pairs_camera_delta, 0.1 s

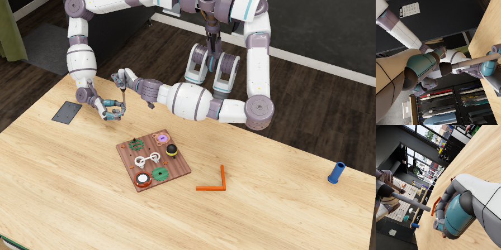R -298 -71 1795, 100 2 -5, -4 77 -63, 0, tips 24 49 133, 28 64 136, 9 55 84. L -359 -187 1675, -96 17 21, 2 81 -59, 0, tips 84 -118 98, 31 -42 81, 7 -45 71. Base. Camera 2149, 5 -69 -72

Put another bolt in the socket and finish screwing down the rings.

R: position x=+0 y=+0 z=+0 thumb thumb_x=+0 thumb_y=+2 thumb_z=-1 index index_x=+0 index_y=-3 index_z=-2 middle middle_x=+0 middle_y=+0 middle_z=+0 | L: position x=+2 y=+3 z=+2 rotation rx=-0.1 ry=+1.0 rz=+0.6 thumb thumb_x=+0 thumb_y=+0 thumb_z=+0 index index_x=+0 index_y=-3 index_z=-3 middle middle_x=+1 middle_y=-4 middle_z=-3 | base forward=+0 left=+0 turn_left=+0.0
